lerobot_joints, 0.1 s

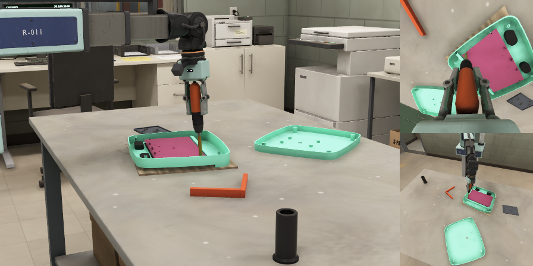R joints -19 89 104 104 -5 -87 -23, 687 196 164, 4 -5 -100, -66 75 -7, 30. Torso joints 675. Base. Camera 56 -1239 473, 40 89 -23, 91 -41 -1
{"j1.pos": -18.8, "j2.pos": 88.7, "j3.pos": 103.6, "j4.pos": 103.6, "j5.pos": -4.6, "j6.pos": -87.4, "j7.pos": -22.7, "grip.pos": 31, "t1.pos": 675.1, "forward.pos": 0.0, "left.pos": 0.0, "turn_left.pos": 0.0}

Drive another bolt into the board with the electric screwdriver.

{"j1.pos": -20.3, "j2.pos": 87.7, "j3.pos": 108.6, "j4.pos": 108.6, "j5.pos": -7.4, "j6.pos": -87.5, "j7.pos": -10.0, "grip.pos": 21, "t1.pos": 674.2, "forward.pos": 0.0, "left.pos": 0.1, "turn_left.pos": 0.0}
